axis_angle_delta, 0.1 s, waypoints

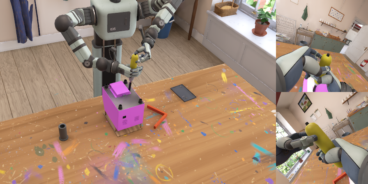R 579 -33 326, 1 100 -4, 100 -1 2, 0, tips 12 46 97, 18 38 103, 4 33 101, -10 35 101. L 577 -69 384, 23 -91 -34, -97 -24 0, 16, tips 13 -21 104, 13 -60 105, 6 -38 53, -8 -36 47. Base. Camera 1753 -579 1218, -71 32 -63, 37 93 7

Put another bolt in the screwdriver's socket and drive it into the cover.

right position: 0.0 -0.1 -0.5; rotation: 0.83 0.55 0.03 0.5; gripper: 0.0; thumb: 0.5 1.8 -1.1; index: -0.2 -1.6 -0.9; middle: 0.1 -0.1 -0.1; ring: 0.0 0.0 -0.1
left position: 0.0 0.0 -0.2; rotation: -0.83 -0.49 0.28 0.5; gripper: 0.0; thumb: 0.5 -3.6 -1.6; index: 0.6 3.6 -1.7; middle: 0.0 0.0 0.0; ring: -0.1 -0.1 -0.1
base: 0.0 0.1 0.0
